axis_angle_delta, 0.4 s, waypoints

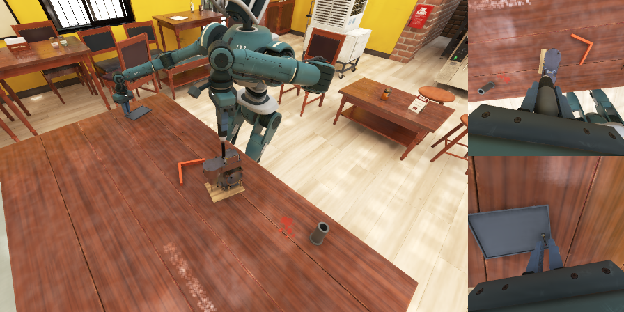R 544 -528 39, 13 3 -99, 91 40 13, 12. L 459 337 367, 2 0 -100, -34 -94 0, 30. Base. Camera 802 780 766, -48 -53 -70, -75 66 1

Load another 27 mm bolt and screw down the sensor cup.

right position: 0.1 -0.3 -2.4; rotation: 0.24 0.79 -0.56 0.9
left position: 0.0 0.0 0.1; rotation: 0.21 -0.98 0.04 0.1; gripper: 0.0
base: 0.0 0.0 0.0
